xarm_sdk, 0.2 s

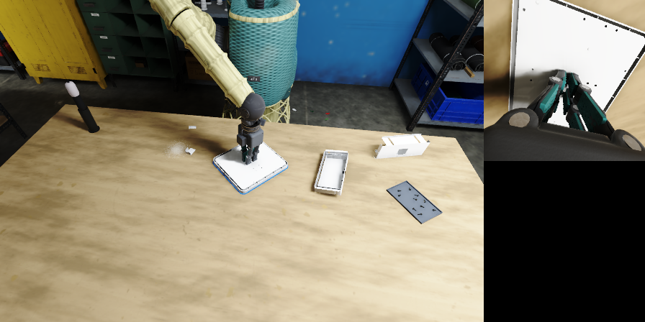R 656 37 35, -1 -1 -100, 71 71 -1, 8. Base. Camera 1338 110 750, -67 -10 -73, -14 99 -1
arm.set_servo_cartesian([656.3, 37.4, 34.7, -179.4, 0.0, 134.9])
arm.set_gripper_position(59)
base.move(0.0, 0.0, 0.0)

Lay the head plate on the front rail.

arm.set_servo_cartesian([656.6, 37.2, 37.5, -179.4, 0.1, 135.0])
arm.set_gripper_position(0)
